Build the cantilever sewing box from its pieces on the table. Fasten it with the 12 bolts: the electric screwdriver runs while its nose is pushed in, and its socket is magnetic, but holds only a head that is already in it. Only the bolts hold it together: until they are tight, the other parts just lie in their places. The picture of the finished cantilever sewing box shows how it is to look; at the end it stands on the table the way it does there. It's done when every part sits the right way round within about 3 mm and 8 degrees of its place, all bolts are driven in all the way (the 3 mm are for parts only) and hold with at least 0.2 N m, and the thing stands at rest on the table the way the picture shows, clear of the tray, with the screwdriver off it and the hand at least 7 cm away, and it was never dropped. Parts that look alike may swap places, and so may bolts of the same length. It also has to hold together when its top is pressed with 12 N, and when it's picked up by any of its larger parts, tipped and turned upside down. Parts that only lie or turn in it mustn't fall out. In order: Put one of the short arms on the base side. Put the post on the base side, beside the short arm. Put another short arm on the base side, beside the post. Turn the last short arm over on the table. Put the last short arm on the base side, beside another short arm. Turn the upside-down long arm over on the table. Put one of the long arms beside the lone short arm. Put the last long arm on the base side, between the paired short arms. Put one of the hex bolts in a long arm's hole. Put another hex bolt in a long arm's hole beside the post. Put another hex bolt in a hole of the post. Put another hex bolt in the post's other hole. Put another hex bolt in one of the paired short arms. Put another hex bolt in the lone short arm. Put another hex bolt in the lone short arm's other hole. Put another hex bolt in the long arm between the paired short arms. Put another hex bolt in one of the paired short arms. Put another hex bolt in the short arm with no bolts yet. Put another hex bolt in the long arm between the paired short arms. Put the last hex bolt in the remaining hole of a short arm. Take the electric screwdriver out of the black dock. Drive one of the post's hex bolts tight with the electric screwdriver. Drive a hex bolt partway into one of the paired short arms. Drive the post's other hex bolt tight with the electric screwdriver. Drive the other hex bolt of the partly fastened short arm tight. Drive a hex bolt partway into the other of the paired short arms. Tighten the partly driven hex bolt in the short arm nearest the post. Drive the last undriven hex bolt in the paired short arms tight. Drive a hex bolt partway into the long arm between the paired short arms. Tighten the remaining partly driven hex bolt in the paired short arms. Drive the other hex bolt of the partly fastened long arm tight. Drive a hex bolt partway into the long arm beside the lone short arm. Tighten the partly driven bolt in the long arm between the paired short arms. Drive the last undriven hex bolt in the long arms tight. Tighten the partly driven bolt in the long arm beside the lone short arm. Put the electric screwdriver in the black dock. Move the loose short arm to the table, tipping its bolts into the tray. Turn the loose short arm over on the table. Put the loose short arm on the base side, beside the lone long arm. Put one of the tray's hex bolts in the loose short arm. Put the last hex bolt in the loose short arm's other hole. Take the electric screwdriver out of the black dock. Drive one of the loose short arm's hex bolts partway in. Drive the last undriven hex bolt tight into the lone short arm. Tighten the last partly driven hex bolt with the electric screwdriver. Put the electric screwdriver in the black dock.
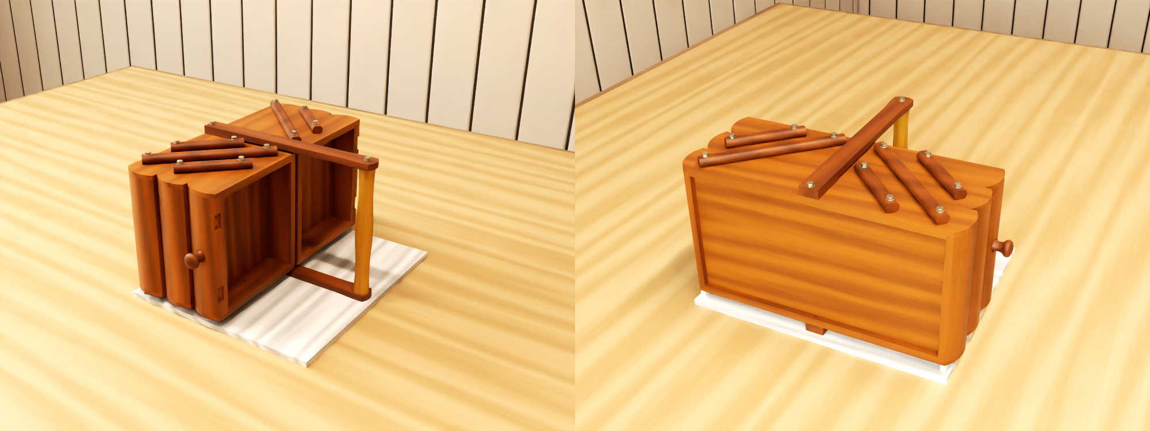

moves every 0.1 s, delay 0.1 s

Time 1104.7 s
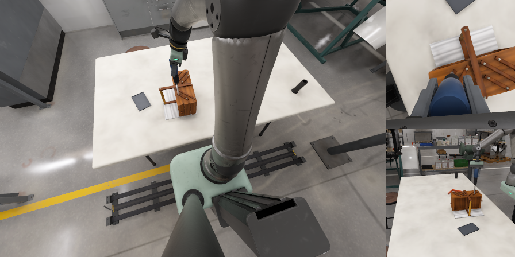C566 R476613378474597499499501600034e517517301

hold
hold
hold
hold
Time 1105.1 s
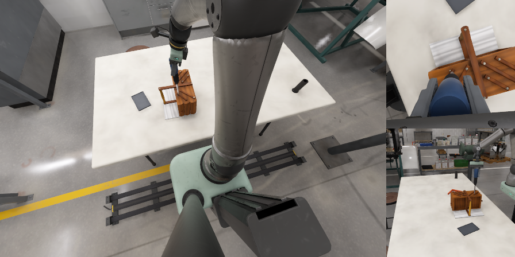C566 R476613378474597499499501600034e517517301

hold
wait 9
R500499499
R500500498
R499500497
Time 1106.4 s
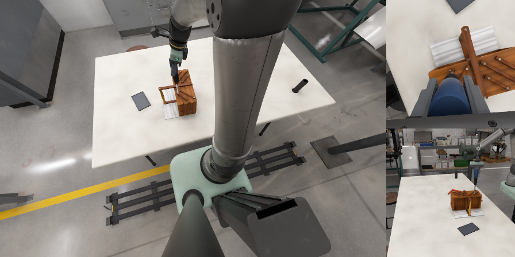C566 R476613377474597499499500600034e517517300

hold
R501499500
R502500504
R503500506
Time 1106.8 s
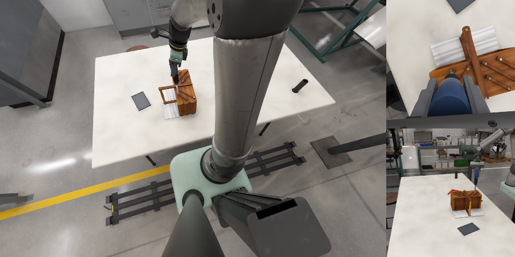C566 R476613378474596499499500600034e517517301

hold
R500499500
R497499496
R496499495
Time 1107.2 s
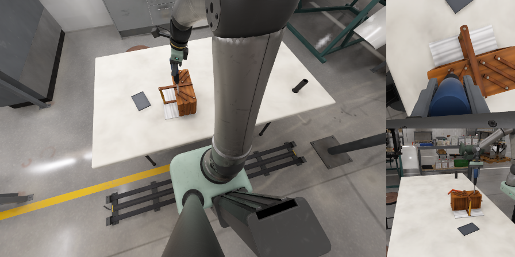C566 R476613378474596499499501600034e517517301

R498499497
R500499500
R502499503
R503499503
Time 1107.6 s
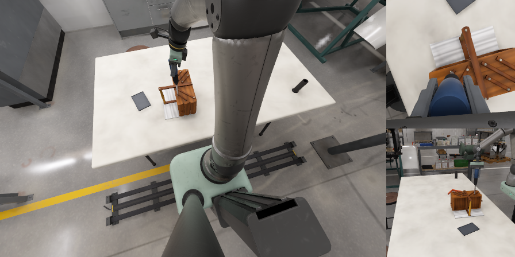C566 R476613378474597499499501600034e517517301

hold
R500499499
hold
hold
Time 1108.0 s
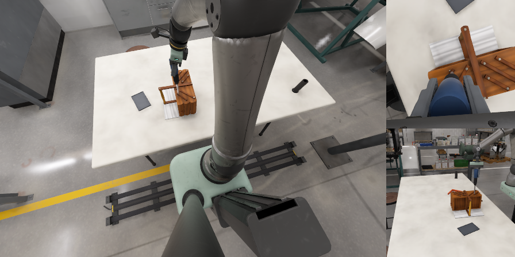C566 R476613378474597499499501600034e517517301

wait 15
R500500500
R500502500
R500503500
R500504500
R500505500
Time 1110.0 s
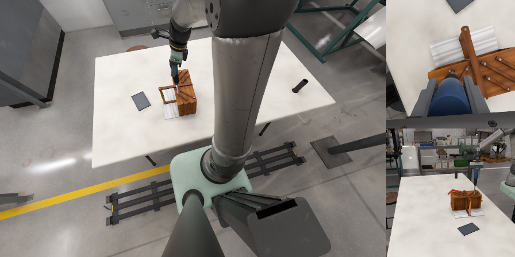C566 R476614378474596499499501600034e516518302

hold
hold
R500504499
hold
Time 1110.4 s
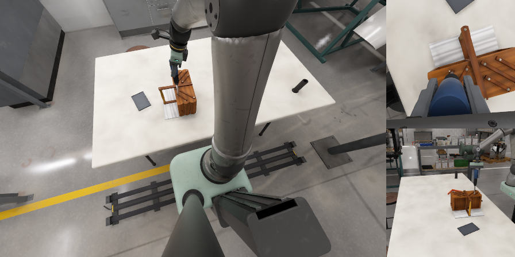C566 R476615378474596499499500600034e516518302

hold
R500504500
hold
hold
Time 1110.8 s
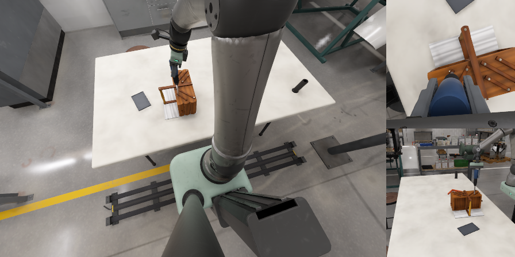C566 R476615378474596499499500600034e516518302

R500504499
R500505499
hold
hold
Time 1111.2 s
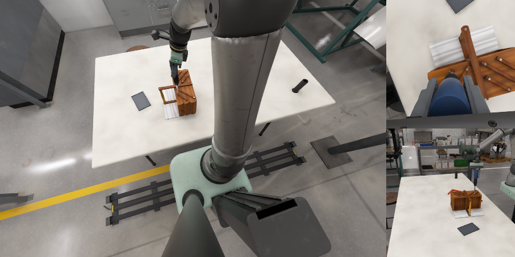C566 R476615378474596499499500600034e516518302

hold
hold
hold
hold
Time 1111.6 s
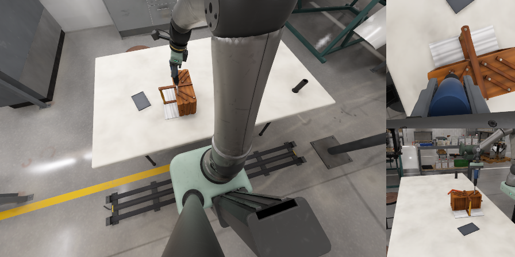C566 R476615378474596499499500600034e516518302

hold
hold
hold
hold
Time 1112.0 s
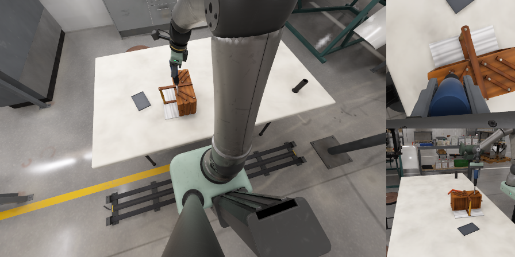C566 R476615378473596499499500600034e516518302

hold
hold
hold
hold
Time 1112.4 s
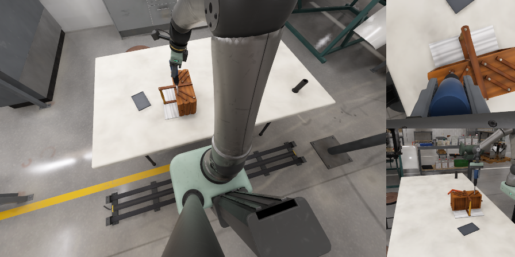C566 R476615378474596499499500600034e516518302

hold
hold
hold
R500503500
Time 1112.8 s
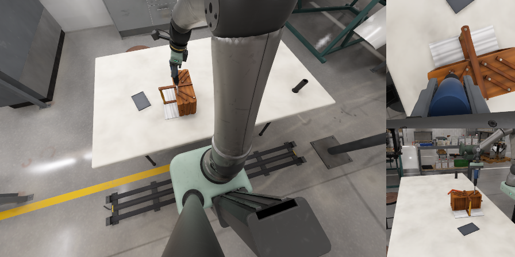C566 R476615378474596499499500600034e516518302

R500498500e499494502
R500492500e499488502
R500492500e499488502
R500494500
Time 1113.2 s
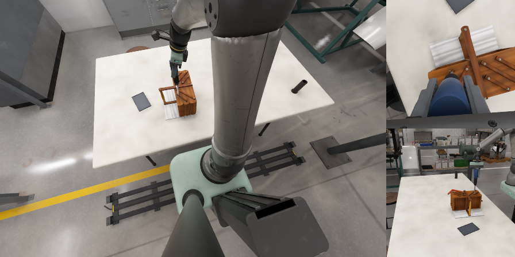C566 R476616378474596499499501600034e516517302

hold
hold
hold
hold
hold
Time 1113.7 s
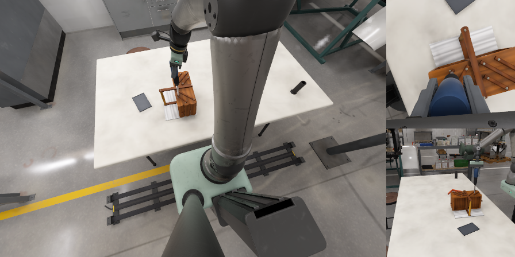C566 R476616378474596499499501600034e516518302

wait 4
R500498500
R500495503
R500492507
R500494511
R500498513
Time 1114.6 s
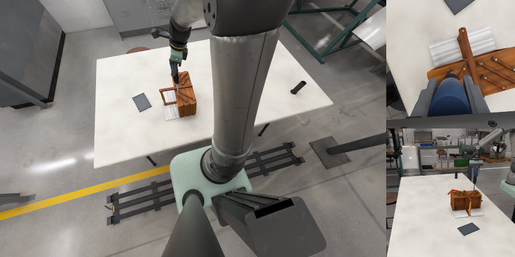C566 R476614382474597499499501600034e516518303

R500500512
R500501509
R500502506
R499502505
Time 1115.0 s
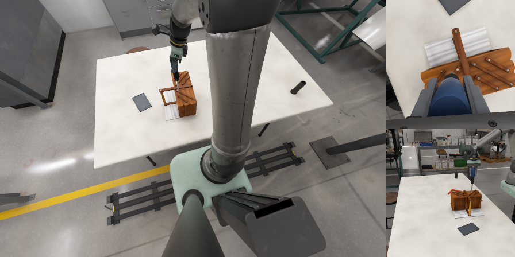C566 R475615385474597499499501600034e514520307

R500502502
R500502500
R500502499
R500502500
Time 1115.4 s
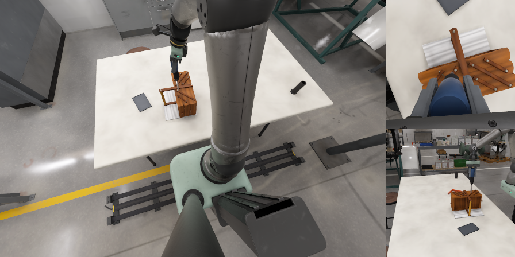C566 R475616386474596499499500600034e514520308

hold
hold
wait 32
R499499501
R498499503
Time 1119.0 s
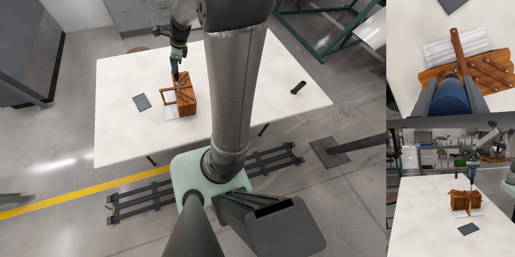C566 R475617386474596499499501600034e514520308

R497499504
R497499504
R498499503
R499499502
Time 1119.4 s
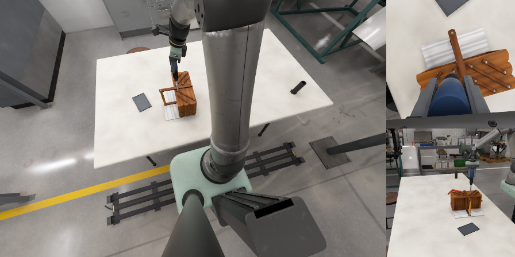C566 R474617387474597499499501600034e513521310

R499499501
R499499501
hold
hold
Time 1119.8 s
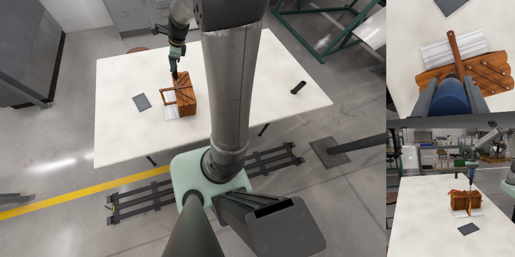C566 R473617388474596499499501600034e513521310

R500499500
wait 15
R500501500
R500505500e500505501
R500508500
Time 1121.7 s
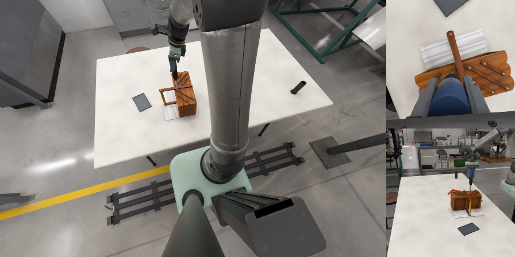C566 R473617388474597499499501600034e513521310

Re500506500
R500503500
hold
hold
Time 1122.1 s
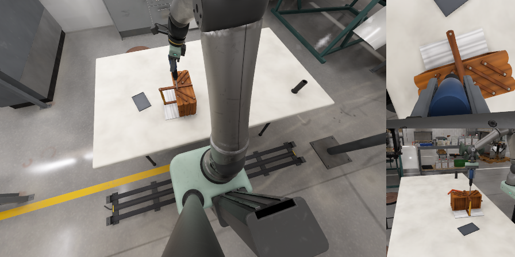C566 R473616388474596499499501600034e513521310

hold
hold
hold
hold
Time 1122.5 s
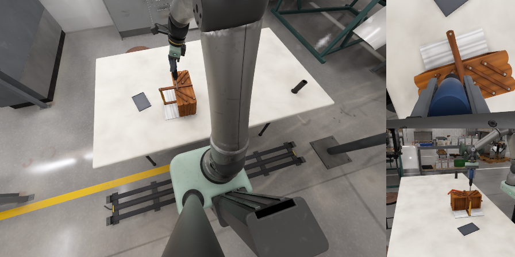C566 R473616388474596499499501600034e513521310

hold
hold
hold
hold
